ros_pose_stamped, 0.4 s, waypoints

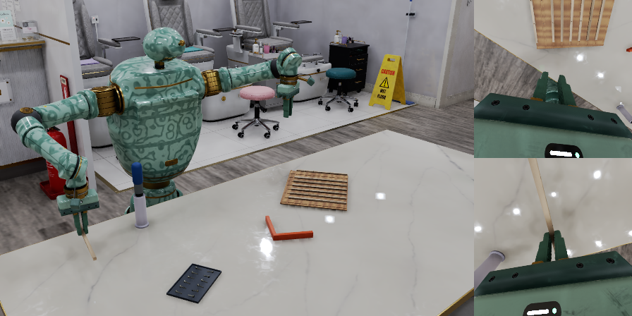R 476 -495 74, 0 0 -100, -15 -99 0, 8. L 463 361 283, 0 0 -100, 40 -92 0, 20. Base. Camera 1757 -871 816, -74 56 -38, 61 80 0
right_pose: {position: {x: 0.4764, y: -0.4947, z: 0.0743}, orientation: {x: -0.997, y: 0.074, z: -0.001, w: 0.000}}
right_gripper: {position: 0.0081}
left_pose: {position: {x: 0.4633, y: 0.3610, z: 0.2834}, orientation: {x: 0.979, y: 0.206, z: -0.001, w: 0.001}}
left_gripper: {position: 0.0201}
base: {forward: 0.0000, left: 0.0000, turn_left: 0.000}

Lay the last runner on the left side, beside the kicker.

right_pose: {position: {x: 0.4764, y: -0.4641, z: 0.2111}, orientation: {x: -0.997, y: 0.074, z: 0.002, w: 0.003}}
right_gripper: {position: 0.0005}
left_pose: {position: {x: 0.4645, y: 0.3482, z: 0.3016}, orientation: {x: 0.979, y: 0.204, z: -0.003, w: 0.003}}
base: {forward: -0.0001, left: 0.0000, turn_left: 0.000}
